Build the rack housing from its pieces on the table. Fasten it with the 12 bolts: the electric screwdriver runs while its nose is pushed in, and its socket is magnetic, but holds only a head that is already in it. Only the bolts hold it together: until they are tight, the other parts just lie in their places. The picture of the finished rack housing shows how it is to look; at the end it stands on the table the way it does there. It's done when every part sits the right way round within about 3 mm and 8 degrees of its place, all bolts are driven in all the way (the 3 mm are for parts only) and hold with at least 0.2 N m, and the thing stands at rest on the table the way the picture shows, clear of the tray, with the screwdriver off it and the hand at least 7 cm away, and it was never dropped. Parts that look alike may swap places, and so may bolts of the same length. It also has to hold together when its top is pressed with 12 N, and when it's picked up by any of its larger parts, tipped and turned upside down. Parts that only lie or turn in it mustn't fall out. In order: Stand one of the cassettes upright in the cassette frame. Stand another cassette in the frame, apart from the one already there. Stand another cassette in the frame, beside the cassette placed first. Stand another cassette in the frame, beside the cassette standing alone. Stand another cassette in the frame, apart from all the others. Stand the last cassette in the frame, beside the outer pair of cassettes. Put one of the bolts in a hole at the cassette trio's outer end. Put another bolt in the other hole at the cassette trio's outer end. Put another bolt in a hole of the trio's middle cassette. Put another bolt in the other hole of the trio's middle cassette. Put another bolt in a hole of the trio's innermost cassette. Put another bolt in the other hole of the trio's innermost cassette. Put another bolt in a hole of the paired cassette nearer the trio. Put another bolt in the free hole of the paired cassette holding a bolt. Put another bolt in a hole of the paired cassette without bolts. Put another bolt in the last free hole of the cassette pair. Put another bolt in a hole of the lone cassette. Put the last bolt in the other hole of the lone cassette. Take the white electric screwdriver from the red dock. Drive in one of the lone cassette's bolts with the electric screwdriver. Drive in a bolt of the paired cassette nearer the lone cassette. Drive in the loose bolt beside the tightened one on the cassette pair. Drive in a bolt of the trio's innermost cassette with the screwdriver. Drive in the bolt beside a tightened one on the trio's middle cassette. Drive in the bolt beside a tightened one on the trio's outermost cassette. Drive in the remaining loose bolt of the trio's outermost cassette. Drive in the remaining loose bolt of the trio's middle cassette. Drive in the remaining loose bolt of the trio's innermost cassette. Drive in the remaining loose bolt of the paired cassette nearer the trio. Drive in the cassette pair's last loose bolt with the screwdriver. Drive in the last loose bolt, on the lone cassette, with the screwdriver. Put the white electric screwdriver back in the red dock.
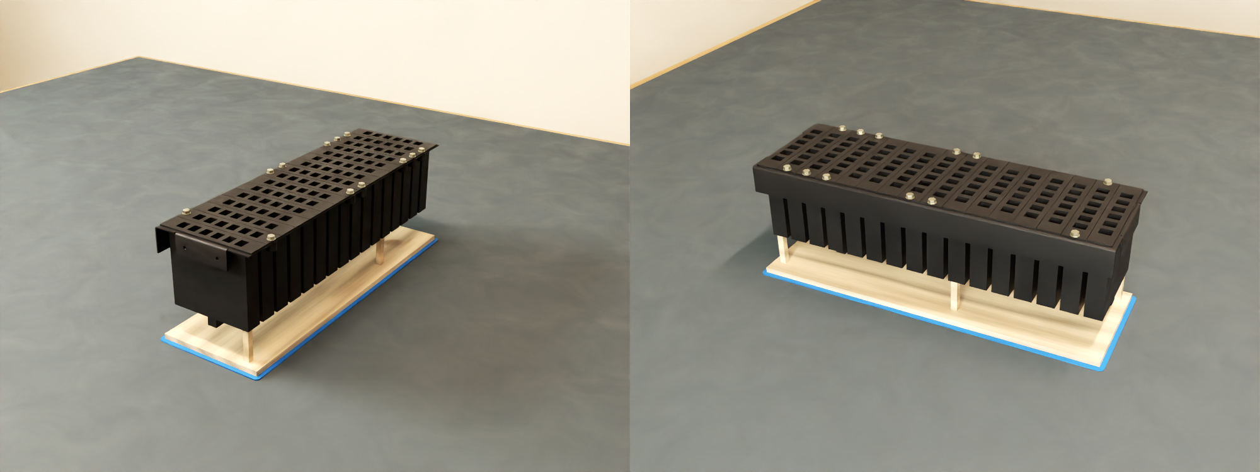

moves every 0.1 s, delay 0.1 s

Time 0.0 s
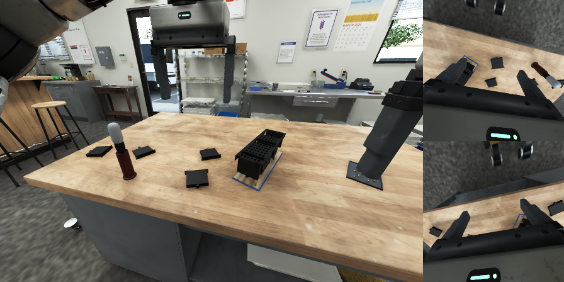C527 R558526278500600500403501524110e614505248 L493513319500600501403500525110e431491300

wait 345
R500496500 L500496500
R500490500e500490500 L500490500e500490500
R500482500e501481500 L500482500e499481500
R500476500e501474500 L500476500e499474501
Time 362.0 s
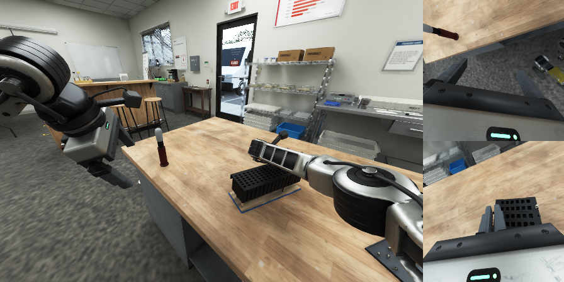C527 R581587386572546552557504418006e562545291 L451550321510591540530536412108e383533282

R500503501
R500504500
R500504500
R500503500
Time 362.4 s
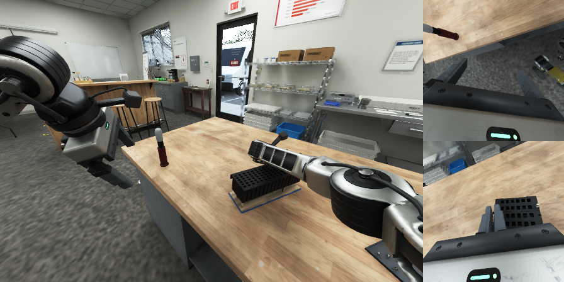C527 R581589386572546552557504418006e561546291 L451550321510591540530536412108e383533282

R499502499
R499502499
hold
R501501499
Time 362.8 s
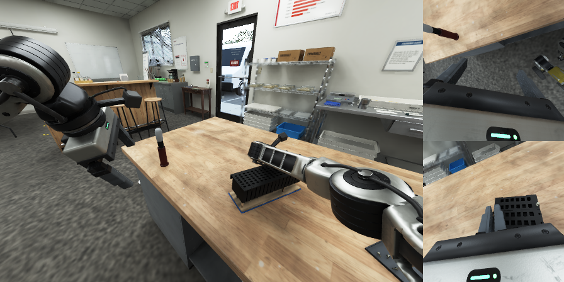C527 R581589386572546552557504418006e561546291 L451550321510591540530536412108e383533282

hold
R502502500
R502502501
R501501501
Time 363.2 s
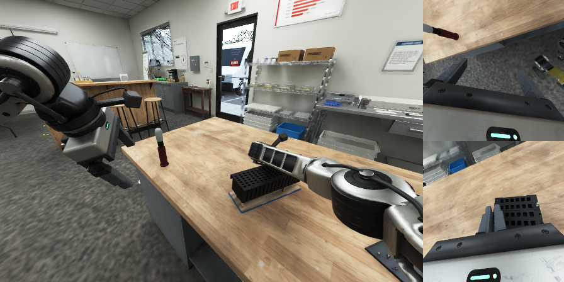C527 R582589386572546552557504418006e562546291 L451550321510591540530536412108e383533282

R500499501
R499499501
hold
R498500500
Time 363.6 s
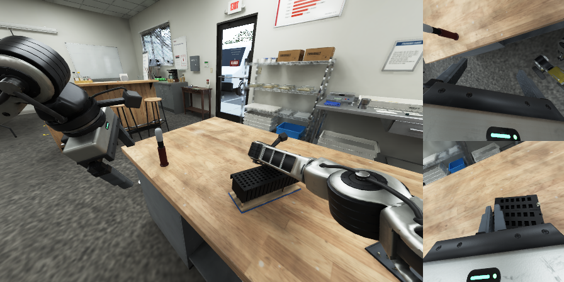C527 R581590386572546552557504418006e561547291 L451550321510591540530536412108e383533282

hold
R499500499
R500501499
R501501499
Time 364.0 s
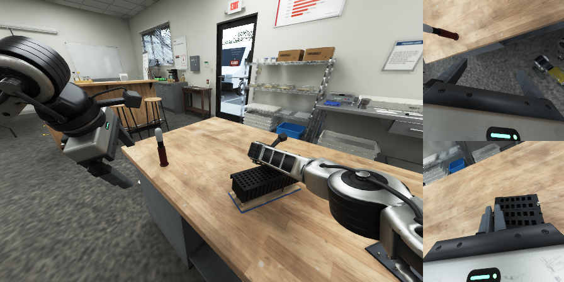C527 R581590386572546552557504418006e561547290 L451550321510591540530536412108e383533282

hold
R502499500
R501500501
R500501501
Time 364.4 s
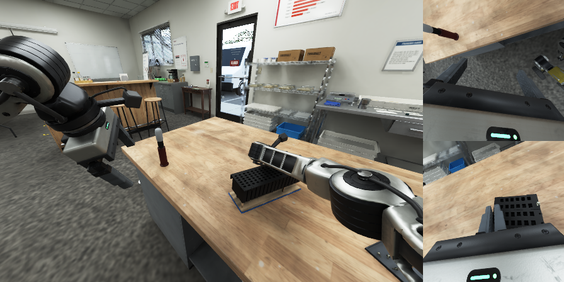C527 R582590386572546552557504418006e561547290 L451550321510591540530536412108e383533282

hold
hold
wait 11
R500500500500500500514
R500500500500500500508
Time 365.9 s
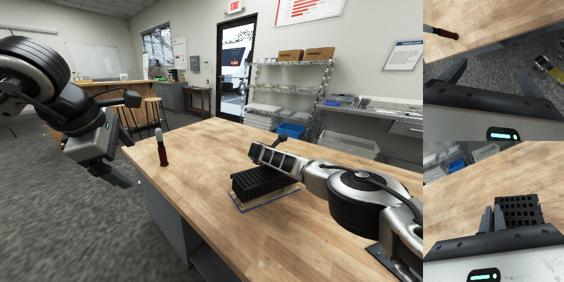C527 R581590386572546552557504418006e561547290 L451550321510591540530536412108e383533282

hold
hold
hold
R499499500
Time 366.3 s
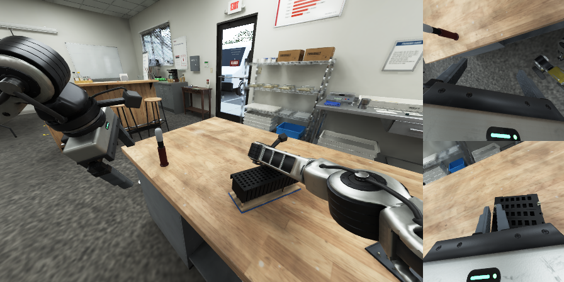C527 R581590386572546552557504418014e561547290 L451550321510591540530536412108e383533282

R498498499
R498494496500501502505
R500491492500502504500
R503489485500502508500
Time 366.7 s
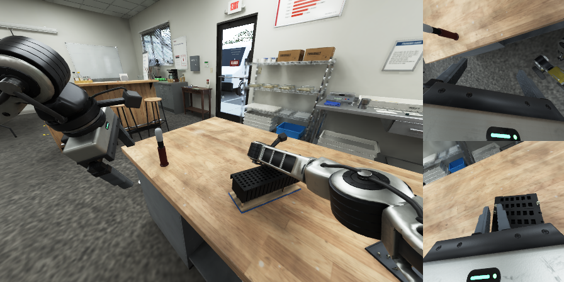C527 R581589385572547551556505417019e562546290 L451550321510591540530536412108e383533282

R507489477499503512500
R514488469498506516500
R520490462498507519500e553478480
R524494456498508520506 Le500499499
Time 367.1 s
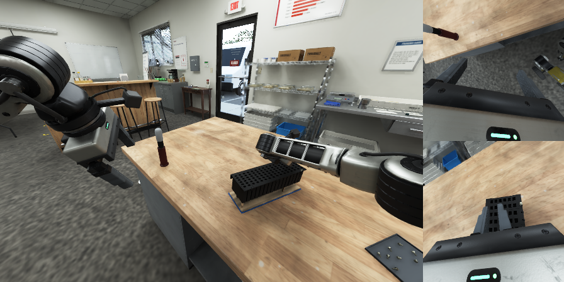C527 R584584376566559547551512415019e579538287 L451550321510591540530536412108e383533282

R526498451497508519504
R527500450496508518500
R527505450496508517500
R527506452496508516500
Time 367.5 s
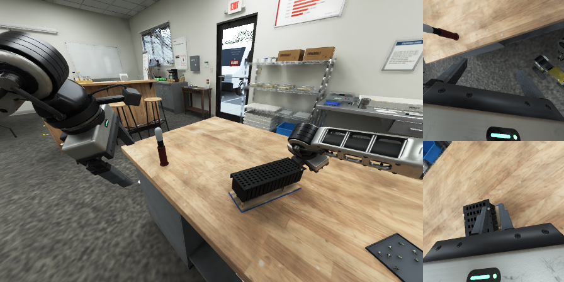C527 R594581356552576539537521409023e602531274 L451549321510591540530536412108e383532282

R527507452496508515500
R527510452495509515500
R526514452495509514500
R525516451495509514500
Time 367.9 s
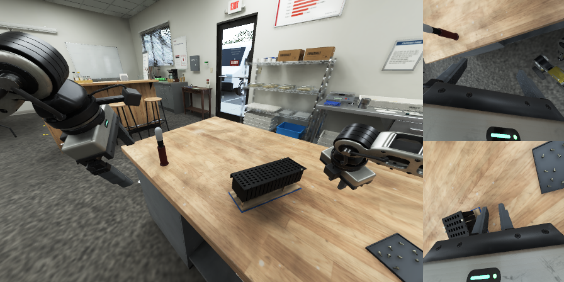C527 R605584336538588529521523405023e617532257 L451549321510591540530536412108e383532281

R525516450494509514500
R525519452494509514500
R523523456493510514500
R520529459493510514500
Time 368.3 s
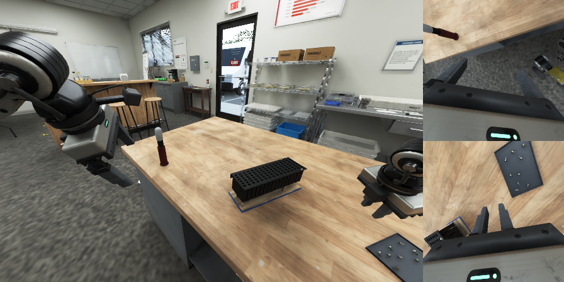C527 R616591316522596519504518402023e626536238 L451549321510591540530536412108e383532281

R518532463492510514500e505504474
R516532469493509512500
R513530477494508510500
R508526484495506508500
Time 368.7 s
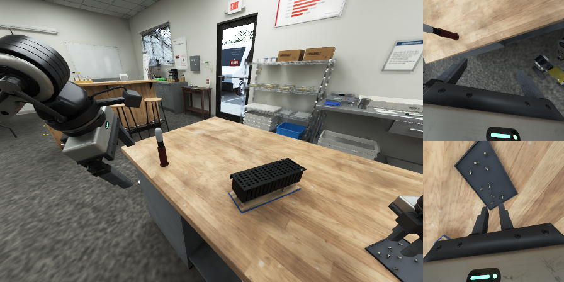C527 R623605300504600507487507401023e629539226 L451550321510591540530536412108e382532281

R504520490496505505500
R501513495498502503500
R501507498
R500502500500500500500
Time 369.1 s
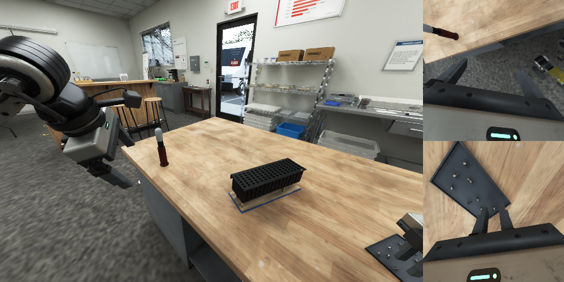C527 R626614295496600501480500402023e629541225 L451550321510591540530536412108e382532281

R500500500
hold
hold
hold
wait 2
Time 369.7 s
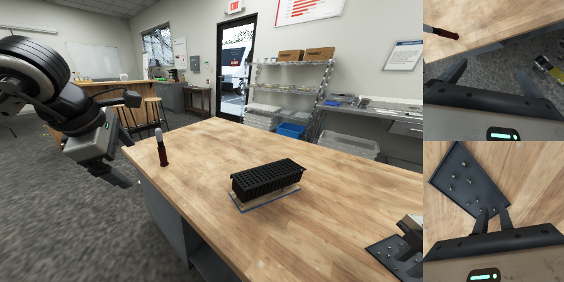C527 R626614295496600501480500402023e629541225 L451550321510591540530536412108e382532281

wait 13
R500500500500500500503
R500501500
R500502500500499500491
R500504501500498500500
R500505501500497500496
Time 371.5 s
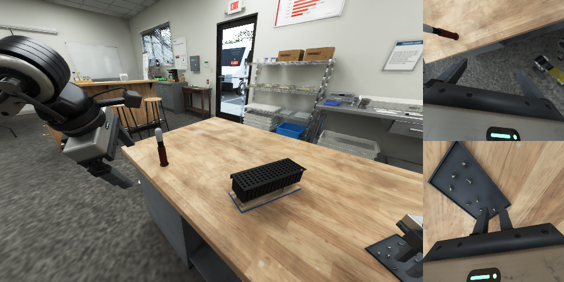C527 R626614295496600501481500402017e629541225 L451550321510591540530536412108e382532281

R500506501500497500500
R500506501500498500500
R499506501500498500500
R499505500
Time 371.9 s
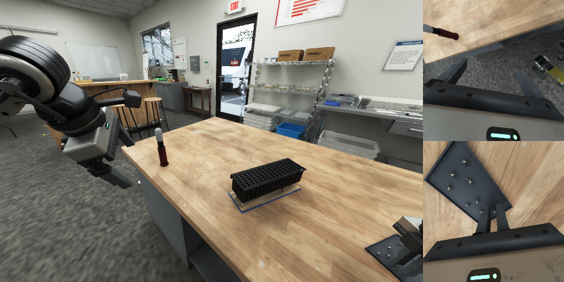C527 R626617295496600501484500401013e628542226 L451550321510591540530536412108e382532281

R499505500
R500504500
R500503500
R500502500
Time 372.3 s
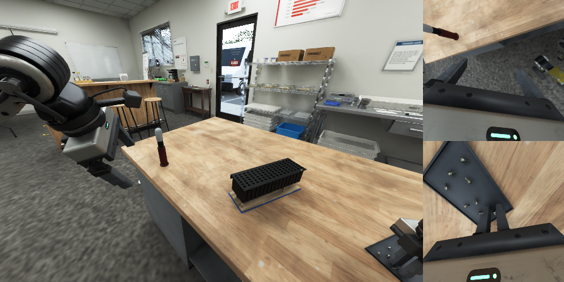C527 R625619295496600501485500401013e628543227 L451550321510591540530536412108e382532281

hold
R500501500500500500487
hold
hold
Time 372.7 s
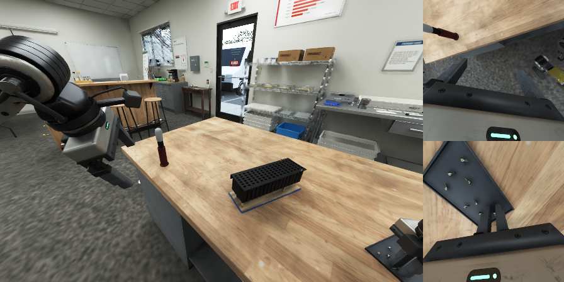C527 R626619296496600501485500401006e628543227 L451550321510591540530536412108e382532281

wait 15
R500500500
R500498501
R498495504500499499500
R495491509500497496500
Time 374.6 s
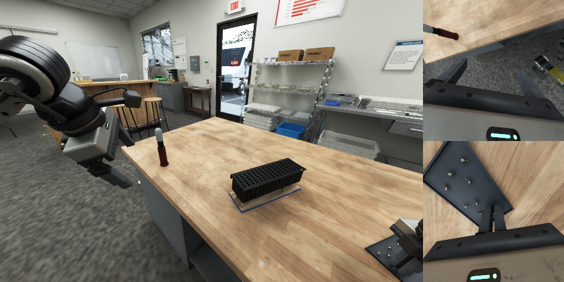C527 R625619296496600501486500401006e628543227 L451550321510591540530536412108e382532281

R491487516499494493500
R488483524499492490500
R483481533499489486500
R479480539499487482500
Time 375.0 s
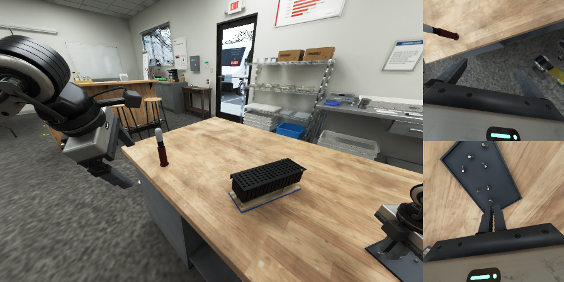C527 R621613304508600500495500400006e627542233 L451550321510591540530536412108e382532281

R477480544500486480500
R477479547502486480500
R477479547503485479500e475490546
R477479548505485478500
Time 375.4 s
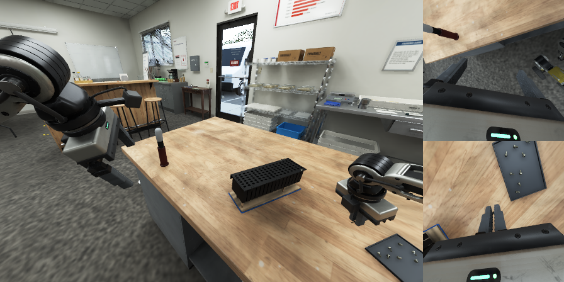C527 R612604323535593505516500401006e620540252 L451550321510591540530536412108e382532281

R477479549507486478500
R476480548508486478500
R476479548509486478500
R475479548510486479500
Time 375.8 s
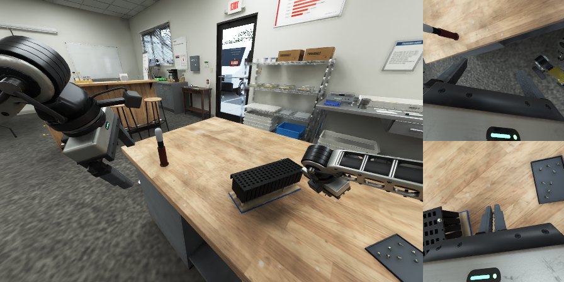C527 R602595343560576524536500407006e607536270 L451550321510591540530536412108e382532281

R477481544510486481500
R479485538509488483500
R484489529508491487500
R488494521506493491500
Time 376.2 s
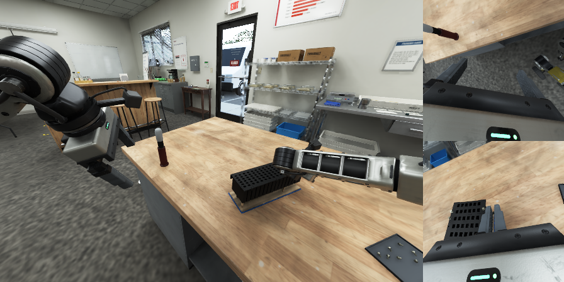C527 R592588361572553544552500415006e594536280 L451550321510591540530536412108e382532281

R493499512504496495500
R497502505
R500502502500499499500
hold
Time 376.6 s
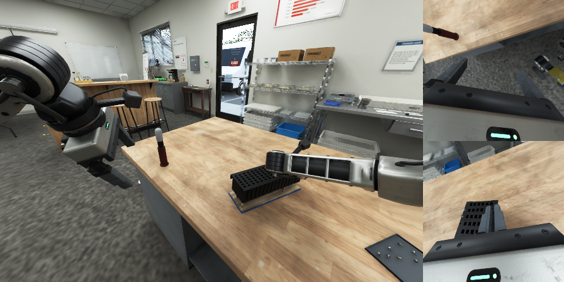C527 R590587365573546550556501417006e589537283 L451550321510591540530536412108e382532281

R500501500500500500500
hold
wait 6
R500502500
R500504500
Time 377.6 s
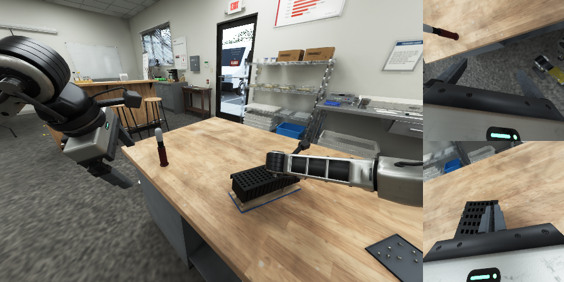C527 R590587365573546550557500418006e589537283 L451550321510591540530536412108e382532281

R500504500
R500503500
R500502500
R500503500
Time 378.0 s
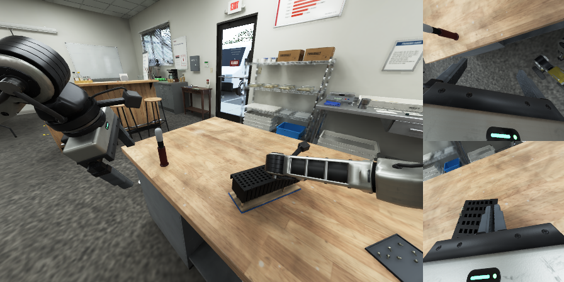C527 R590589365573546550557500418006e588538283 L451550321510591540530536412108e382532281

R499502500
hold
hold
R500501500
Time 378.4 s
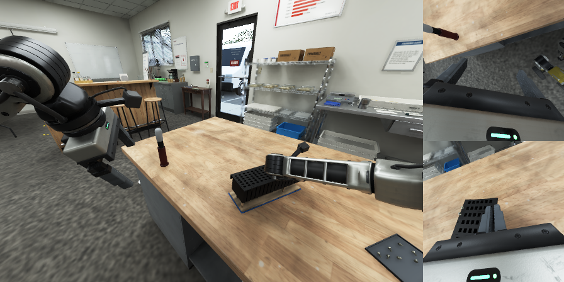C527 R590589365573546550557500418006e588539283 L451550321510591540530536412108e382532281

R501501500
hold
R501500501
R501500502
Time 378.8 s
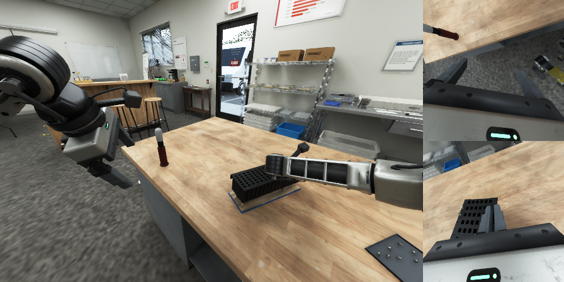C527 R590590365573546551557500418006e588539283 L451550321510591540530536412108e382532281

R500500502
R499500502
R499500501
hold
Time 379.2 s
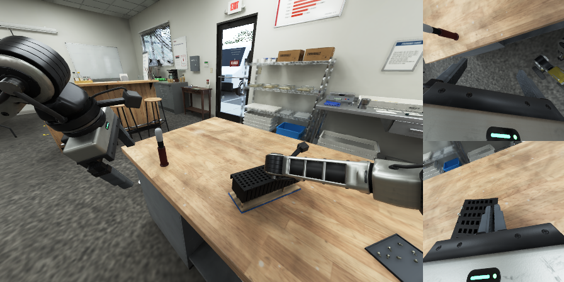C527 R590590366573546550556500417006e588539284 L451550321510591540530536412108e382532281

R499500500
R499501499
R500501499
R501500499
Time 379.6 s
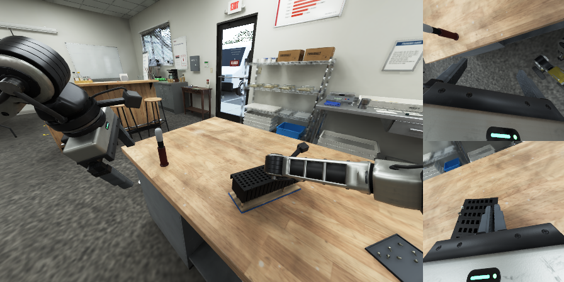C527 R589590365573546550557500418006e588539283 L451550321510591540530536412108e382532281

R502500500
hold
R501501501
R500502501
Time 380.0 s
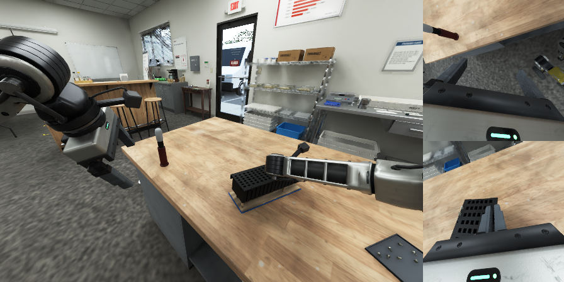C527 R590590365573546551557500418006e588539283 L451550321510591540530536412108e382532281

hold
hold
hold
hold
